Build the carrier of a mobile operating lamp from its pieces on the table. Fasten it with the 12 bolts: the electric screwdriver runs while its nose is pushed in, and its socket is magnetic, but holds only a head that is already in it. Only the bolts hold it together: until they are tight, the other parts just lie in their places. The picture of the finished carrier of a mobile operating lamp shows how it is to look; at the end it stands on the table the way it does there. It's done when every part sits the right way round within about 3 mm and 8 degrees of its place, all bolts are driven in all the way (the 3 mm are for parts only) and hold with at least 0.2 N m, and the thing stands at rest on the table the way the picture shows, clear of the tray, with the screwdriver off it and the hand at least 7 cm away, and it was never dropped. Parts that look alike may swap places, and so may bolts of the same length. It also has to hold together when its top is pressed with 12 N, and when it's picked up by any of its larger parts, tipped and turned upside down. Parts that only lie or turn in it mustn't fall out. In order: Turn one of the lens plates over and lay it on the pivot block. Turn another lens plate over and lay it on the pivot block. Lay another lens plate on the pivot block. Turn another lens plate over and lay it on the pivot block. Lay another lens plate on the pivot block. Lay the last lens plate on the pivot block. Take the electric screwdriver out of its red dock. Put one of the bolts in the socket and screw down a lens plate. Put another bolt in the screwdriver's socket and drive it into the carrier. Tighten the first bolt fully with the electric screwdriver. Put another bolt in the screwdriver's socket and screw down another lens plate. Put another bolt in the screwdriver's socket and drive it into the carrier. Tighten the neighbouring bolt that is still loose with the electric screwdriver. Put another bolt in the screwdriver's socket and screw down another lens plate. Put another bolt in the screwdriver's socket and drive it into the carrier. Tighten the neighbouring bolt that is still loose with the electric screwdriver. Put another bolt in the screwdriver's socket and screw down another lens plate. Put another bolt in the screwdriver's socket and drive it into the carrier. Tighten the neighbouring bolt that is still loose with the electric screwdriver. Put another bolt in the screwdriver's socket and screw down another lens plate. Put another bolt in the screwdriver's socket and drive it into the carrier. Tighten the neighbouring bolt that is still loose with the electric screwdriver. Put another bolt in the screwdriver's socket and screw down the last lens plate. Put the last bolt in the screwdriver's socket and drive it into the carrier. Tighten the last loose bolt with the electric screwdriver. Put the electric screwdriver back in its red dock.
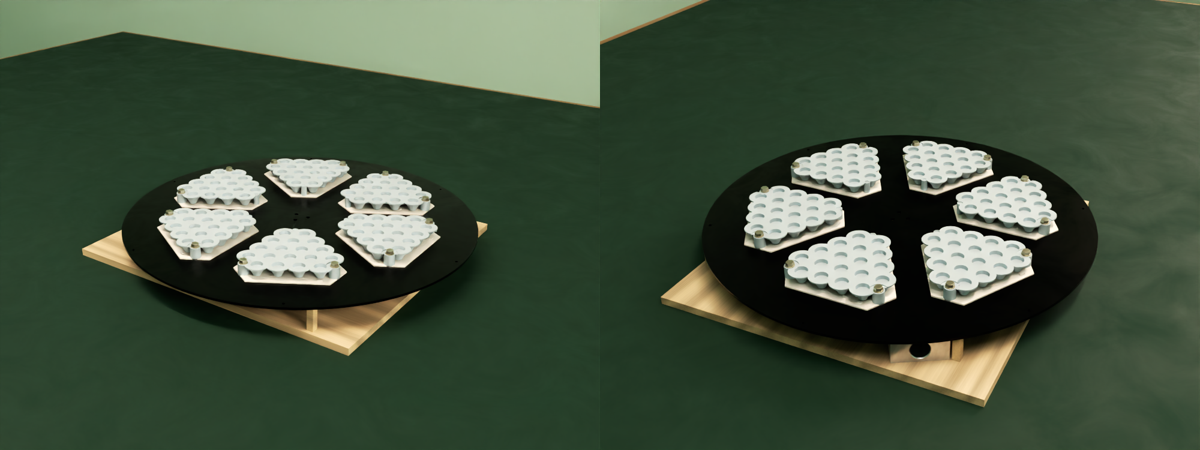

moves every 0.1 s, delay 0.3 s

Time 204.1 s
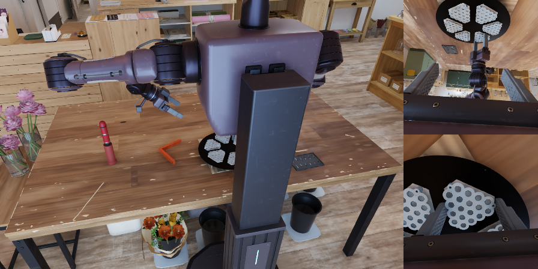C535 R549710543501600501597500474076e609607512 L476649515575564515480501598099e404573436

hold
hold
hold
hold
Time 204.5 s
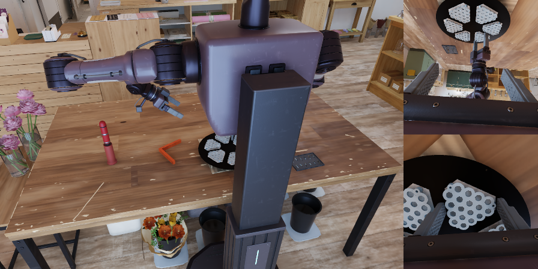C535 R549710543500600500597499474082e608607512 L476649515575564515480500598099e404573436

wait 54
R501499499
R501492499
R501483499500501501500
R501473498500504504500
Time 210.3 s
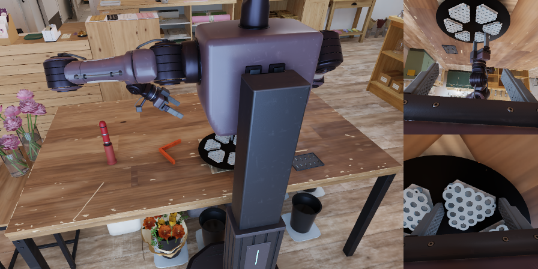C535 R549710543501600500597499474087e608607512 L476649515575564515480501598099e404573436

R502465496499508507513
R505462493496515511500
R506461490493521515500
R506460489491524518500
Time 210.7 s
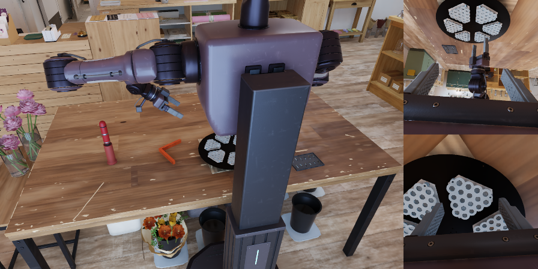C535 R549701543496600500595503470087e612605512 L476649515575564515480501598099e404573436

R506460490490524518500
R507461491488523518500
R507461490486523518500
R507460489484522518500
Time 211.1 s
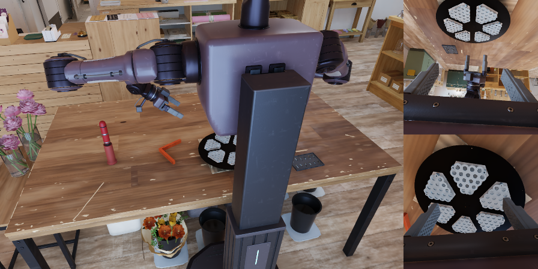C535 R551686539476597495581517445100e629600505 L476649515575564515480501598099e404573436

R507458488482521517500
R506460488482519516500
R506463488482516515500
R505470491485513513500
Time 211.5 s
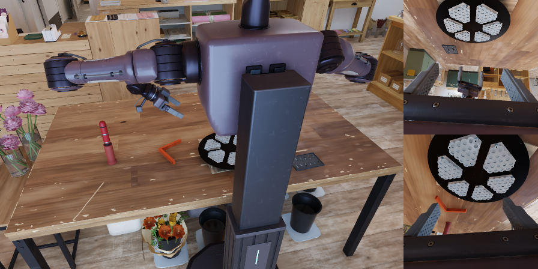C535 R555666535446583489547519414100e644594494 L476649515575564515480501598099e404573436

R503478495489509509500
R501487497493504505500
hold
hold
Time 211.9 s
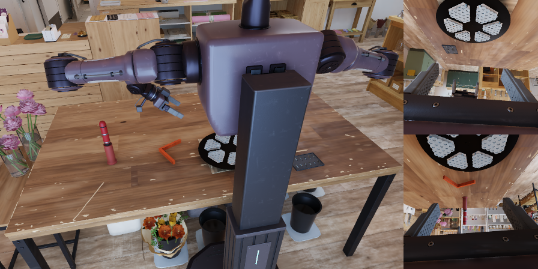C535 R557652531429569486525506403100e653586484 L476649515575564515480501598099e404573436

hold
hold
L500499498
hold
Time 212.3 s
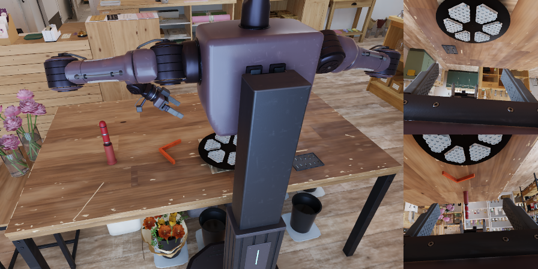C535 R557649530425565484522500402100e654585483 L476649515575564515480501598099e404573436

hold
hold
B495505500
B485516501
R499498496500501500500 B476526501
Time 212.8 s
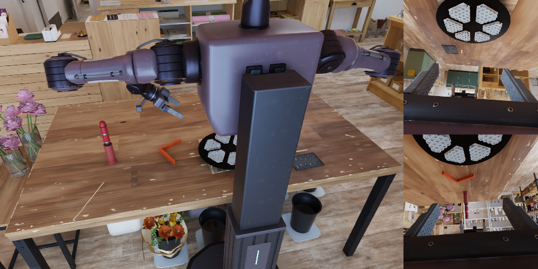C535 R557649530425565484522500402100e654585483 L476649515575564515480501598099e404573436

B471530501
B473527501
B482519501
hold
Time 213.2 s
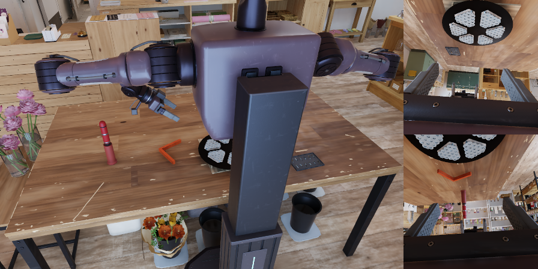C535 R551650522425564484521500402100e650584476 L470649507575564515480501598099e399573428

hold
hold
hold
hold
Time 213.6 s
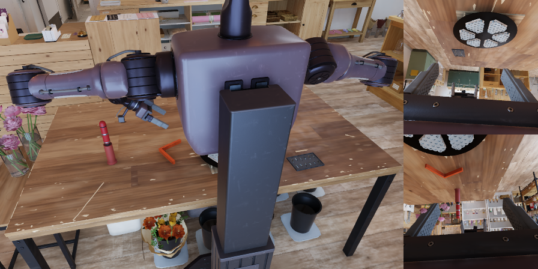C535 R544649512426565484521501402100e642585467 L463648497575564516479500598099e392573419

hold
hold
hold
hold
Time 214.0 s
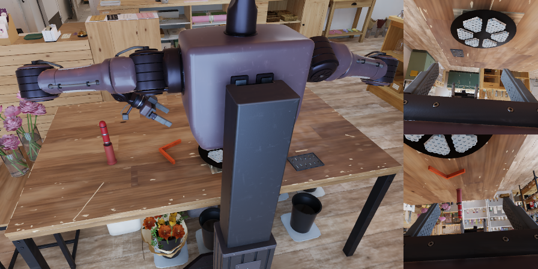C535 R546649514425564484521500402100e643584467 L465649499575564515479501598099e392573420

hold
hold
L500499497
hold
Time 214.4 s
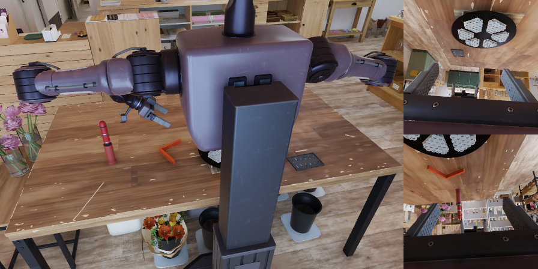C535 R545649514425564484521500402100e643584467 L464649499575564515479501598099e392573419

hold
hold
hold
hold
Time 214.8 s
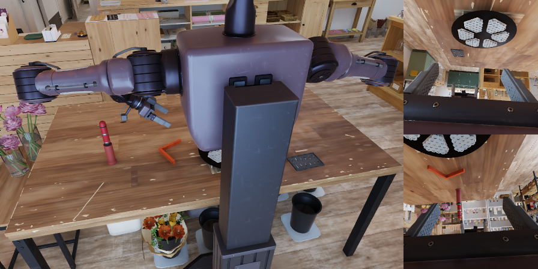C535 R545649514425565484521500402100e643584467 L464649498575564516479500598099e392573419

hold
R500499498 L494499500502502502460
L484500503506507507500
L473502506511512512500
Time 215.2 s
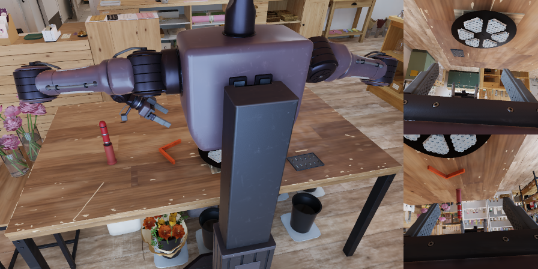C535 R545649514425564484521500402100e643584467 L464649499575564515479501598099e392573419

L462504507514517516500
L455505508515521519500
L452505509514523520500
L451505510513525520500
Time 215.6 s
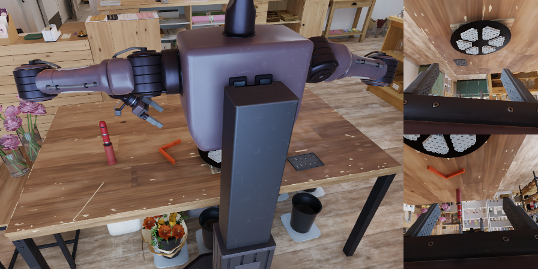C535 R545649514425564484521500402100e643584467 L455649501568572514494486599091e392572420

L452504509512526520500
L453503508510527520500
L452502509508528520500e504492522
L451502510506529519500
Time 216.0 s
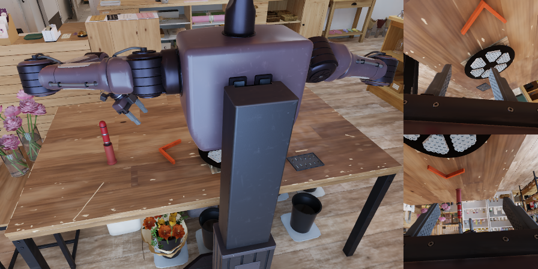C535 R545649514425565484521500402100e643584467 L433652505549587510536470588059e393571426

L450502510505529519500
L453502509503528518500e507489524
L456502509501527517500
L463501508500523514500e509486523
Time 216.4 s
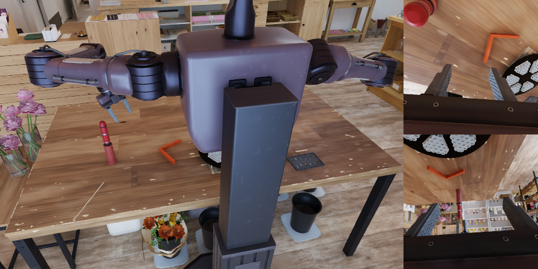C535 R545650514425565484521500402100e643585467 L414653509528596505572475564059e394568434

Re499504501 L473501503499517510500
L483499502500510506500e505493510
L493500499500504503500
hold
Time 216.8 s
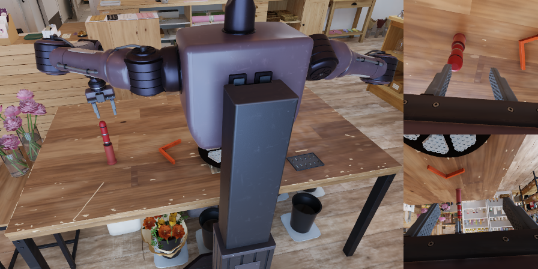C535 R545649514425564484521500402100e643583467 L394653514504600500596496526059e397563443

hold
hold
hold
hold
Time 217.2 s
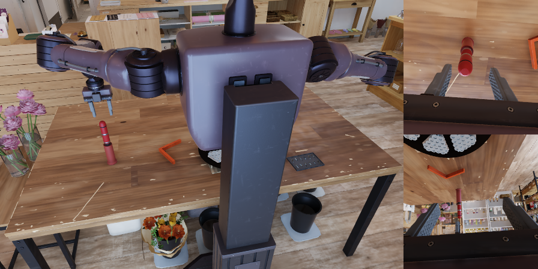C535 R545649514425565484521500402100e643584467 L391654514500600500598500520059e398561444

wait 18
L500502497
L497509492
L496518489500500500486
L498528491
L500534494
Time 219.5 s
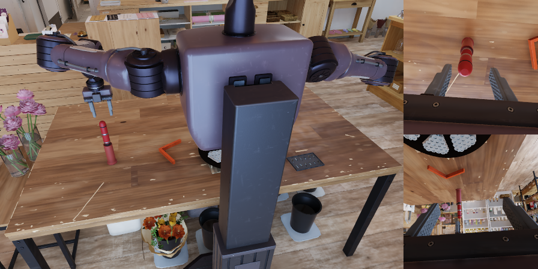C535 R545649514425564484521500402100e643584467 L391654514500600500598500520059e398561444

L500535496
L499532498
L500525499
L501517499
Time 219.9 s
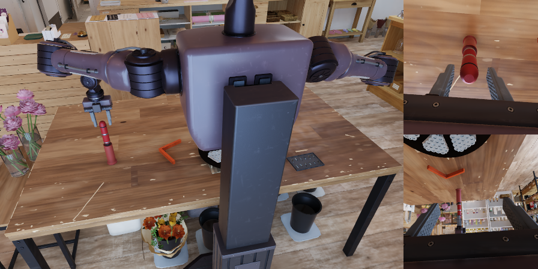C535 R545649514425565484521500402100e643584467 L389666511501600499598499520045e398565444

hold
hold
hold
L500499499500500500460
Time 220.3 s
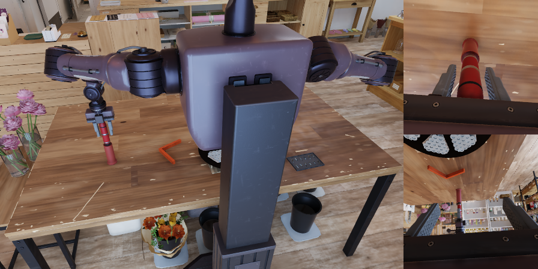C535 R545649514425565484521500402100e643584467 L389678511501600499598500520045e399571447

L500500500500500500460
L501500499500500500460
hold
hold
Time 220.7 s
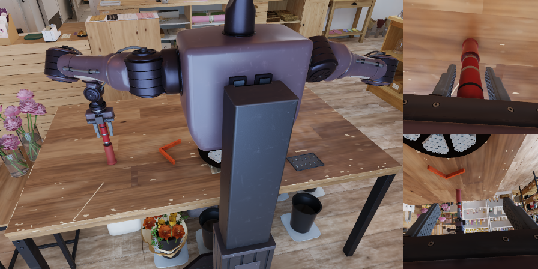C535 R545649514425565484521500402100e643584467 L389678510501600500598500520045e399571447

L501498499500500500466
hold
hold
hold
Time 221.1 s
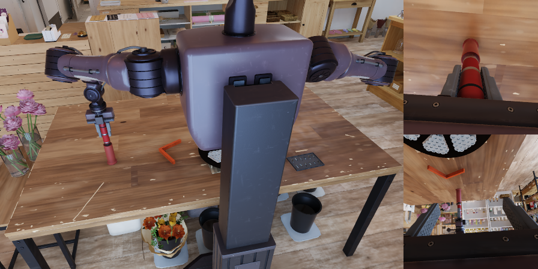C535 R545649514425564484521500402100e643584467 L389678510500600500598500520030e399571447

hold
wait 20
R501502499502499499504 L501496499
R500508499507495497500 L501486499
R499515499512489495500 L501476499
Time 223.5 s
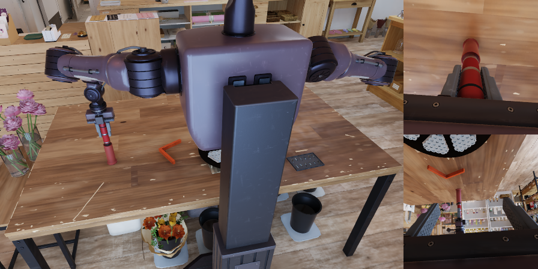C535 R545649514425565484521500402100e643584467 L389678510500600499598500520029e399571447

R498522500517484492500 L500471499
R497527499521480489500 L498470500
R496529498522477488500 L498469499
R496529497520476487500 L499468497
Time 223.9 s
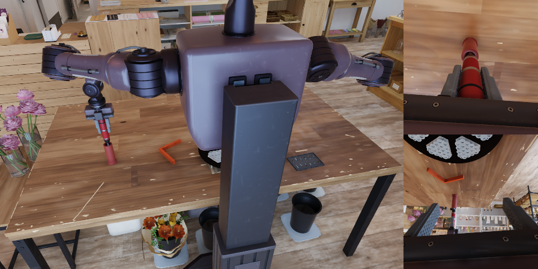C535 R545653514430569485530509405100e642586469 L389673511501600500598499520029e398569445

R497529497519475487500 L501468498
R497529498518474487500 L503469500
R497529499516473486500 L502469500e501487501
R496529499514472485500 L504468500e502483501
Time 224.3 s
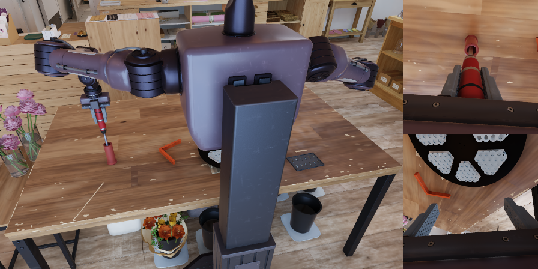C535 R542668514451586489567529431104e635592476 L388658510501600500598500520029e397564442

R496529498512472485500 L509467499e502480500
R497527497510472486500 L518470498e502481500
R498525497508473486500 L531479499
R499522498506476487500 L543490499e504490506
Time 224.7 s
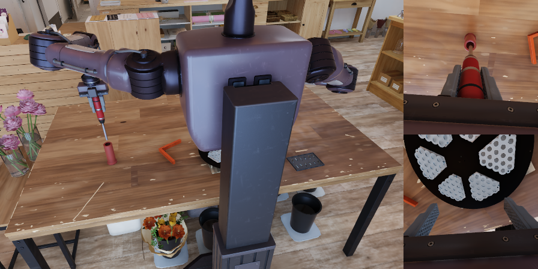C535 R541679514472596493591525468104e625599484 L389647511501600500598499520029e396558440

R498516499503482491500 L547497500
R499510500502488494500e482499512 L548500501e506494512
L548499502500500500500
L549496502
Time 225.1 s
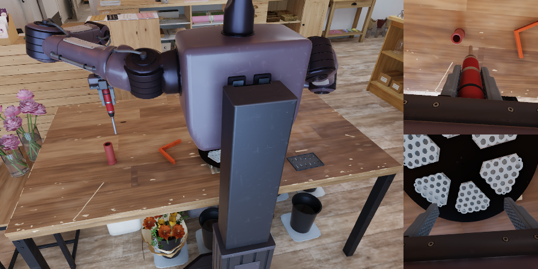C535 R539692513496600499599504514104e611603491 L404638511500600500598500520029e397551439

R501499499 L550497501e511494520
R501499499500500500500 L550499500e514488522
L548499501
L547499502
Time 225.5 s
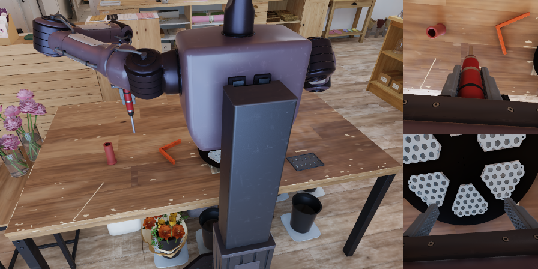C535 R538694513500600500598500521104e607603494 L425638512500600500598500520029e400550444

L547500501
L548499501e521496526
L549498501
L548498502
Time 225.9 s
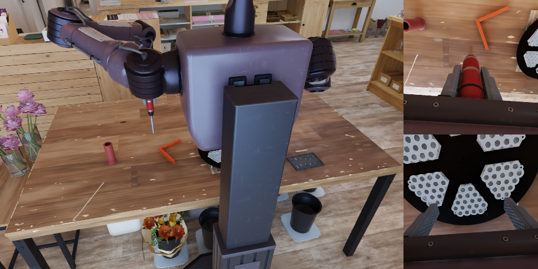C535 R538694513500600500598500521104e607603494 L444638513500600500598500520029e406546454

L544499502
L538499501e524498522
L529498500e521492516
L519499499e517491510
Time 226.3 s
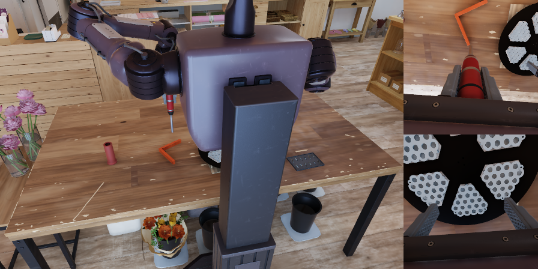C535 R539694513500600500598500521104e607603494 L468638514500600500598500520029e415545465

L509499498
hold
hold
hold
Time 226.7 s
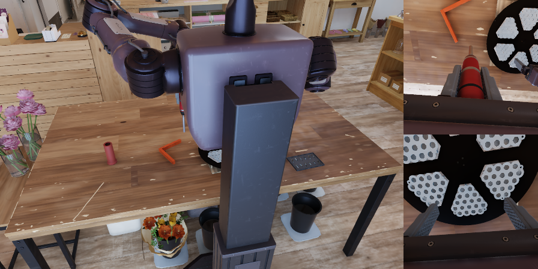C535 R539694513500600500598500521104e607603494 L479639515500600500598500520029e424543472

hold
hold
hold
hold
B499497500
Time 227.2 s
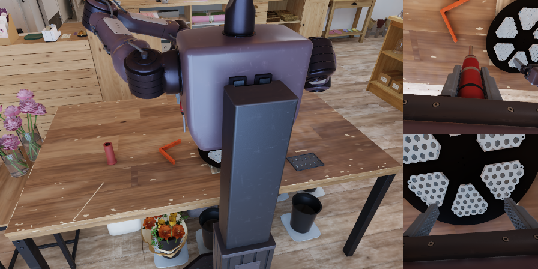C535 R539694513500600500598500521104e607603494 L479639515500600500598500520029e424542472

B498489500
B496480500
B494471500
B493463500
B492456500
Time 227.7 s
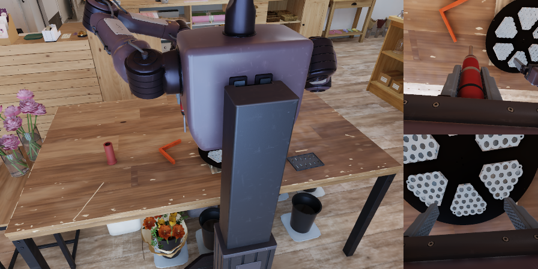C535 R539694513500600500598500521104e609603494 L480639515500600500598500520029e426542472

B490450500
B489446500
B489443501
B489441501
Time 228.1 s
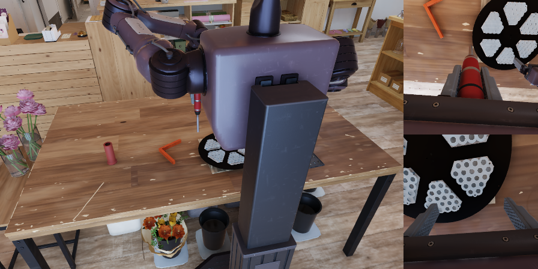C535 R554694513500600500598500521104e625603494 L494639515500600500598500520029e443542473

B489441500
B489442500
B489444500
B489447500
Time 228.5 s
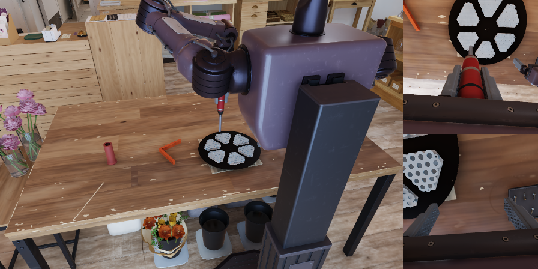C535 R582694514500600500598500521104e651603495 L523639515500600500598500521029e468542473

B491452500
B492458500
B493466500
B495474500
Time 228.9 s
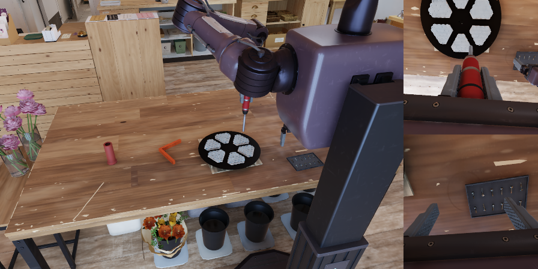C535 R608694514500600500598500521104e676603495 L549639516500600500598500520029e494542473

B497483500
B498491500
hold
hold
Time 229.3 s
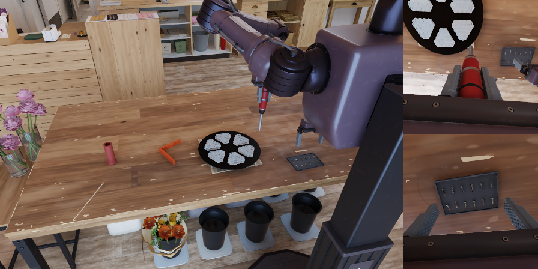C535 R625694515500600500598500521104e692603496 L566638516500600500598500520029e510542473

hold
hold
hold
hold
